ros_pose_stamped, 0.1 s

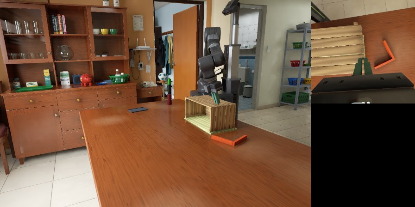R 202 623 947, -34 -9 -94, -26 97 0, 6. Base. Camera 626 1699 1210, -7 -97 -23, -100 8 -3
pose: {position: {x: 0.2020, y: 0.6226, z: 0.9465}, orientation: {x: 0.127, y: -0.976, z: 0.023, w: 0.177}}
gripper: {position: 0.0060}
base: {forward: 0.0000, left: 0.0000, turn_left: 0.000}

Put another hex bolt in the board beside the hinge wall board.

pose: {position: {x: 0.2024, y: 0.6227, z: 0.9452}, orientation: {x: 0.127, y: -0.976, z: 0.023, w: 0.177}}
gripper: {position: 0.0000}
base: {forward: -0.0001, left: 0.0001, turn_left: 0.000}
